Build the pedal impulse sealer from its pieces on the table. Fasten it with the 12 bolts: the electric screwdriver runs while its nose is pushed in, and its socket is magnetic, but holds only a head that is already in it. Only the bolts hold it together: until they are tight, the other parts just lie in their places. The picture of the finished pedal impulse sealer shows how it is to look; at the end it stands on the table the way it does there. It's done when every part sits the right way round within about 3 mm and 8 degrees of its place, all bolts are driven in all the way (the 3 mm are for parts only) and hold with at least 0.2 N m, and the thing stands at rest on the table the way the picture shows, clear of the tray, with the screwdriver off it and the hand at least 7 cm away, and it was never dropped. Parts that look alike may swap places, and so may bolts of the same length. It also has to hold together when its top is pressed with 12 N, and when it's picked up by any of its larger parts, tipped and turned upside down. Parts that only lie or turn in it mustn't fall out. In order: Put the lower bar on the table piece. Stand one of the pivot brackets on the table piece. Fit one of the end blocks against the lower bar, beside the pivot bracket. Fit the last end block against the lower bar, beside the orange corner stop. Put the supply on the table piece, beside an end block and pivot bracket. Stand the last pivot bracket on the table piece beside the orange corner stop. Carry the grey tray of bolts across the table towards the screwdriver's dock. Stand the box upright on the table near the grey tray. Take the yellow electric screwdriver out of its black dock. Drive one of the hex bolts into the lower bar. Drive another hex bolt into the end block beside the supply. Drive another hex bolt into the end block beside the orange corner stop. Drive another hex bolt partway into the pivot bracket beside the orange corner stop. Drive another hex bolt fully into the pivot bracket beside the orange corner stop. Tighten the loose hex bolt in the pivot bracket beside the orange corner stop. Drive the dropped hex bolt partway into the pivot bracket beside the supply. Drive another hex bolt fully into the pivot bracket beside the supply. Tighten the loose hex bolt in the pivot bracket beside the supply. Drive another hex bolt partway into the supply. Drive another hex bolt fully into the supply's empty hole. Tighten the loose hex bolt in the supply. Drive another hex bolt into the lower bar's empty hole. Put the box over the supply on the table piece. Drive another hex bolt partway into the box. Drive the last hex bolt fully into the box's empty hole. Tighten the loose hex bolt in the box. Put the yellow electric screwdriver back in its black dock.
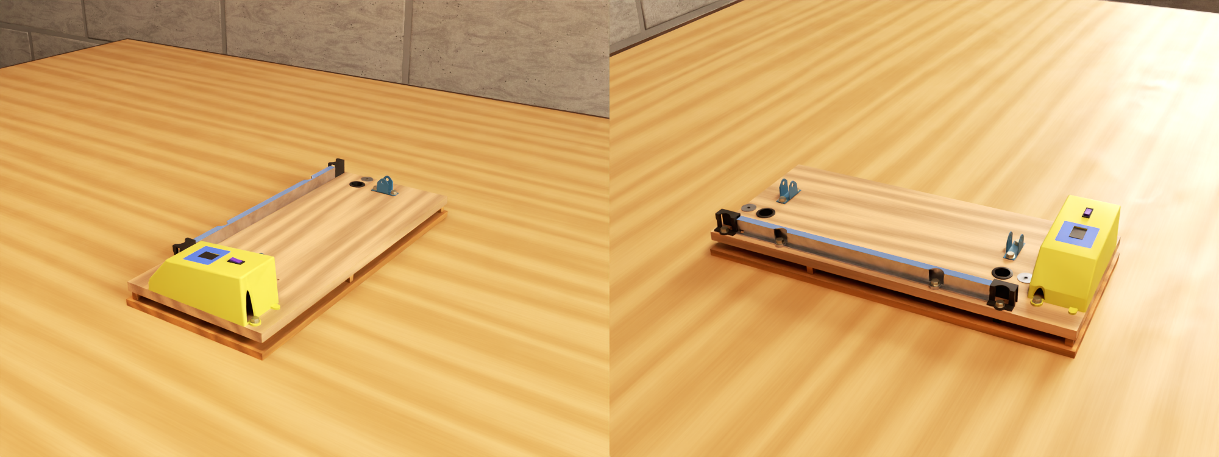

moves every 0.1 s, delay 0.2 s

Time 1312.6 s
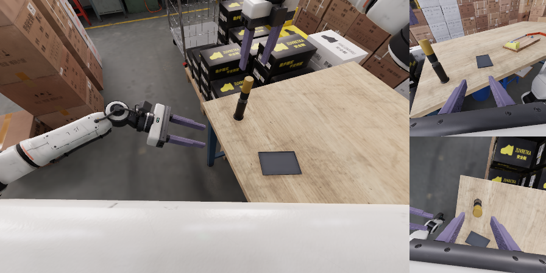C559 R541580367500600499593500536070e578526302 L500618321590543496496499400060e390576268

hold
hold
hold
hold
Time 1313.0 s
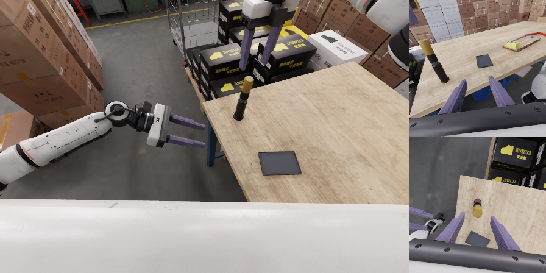C559 R541580367500600499593500536070e578526302 L500618321590543496496500400060e390576268

done
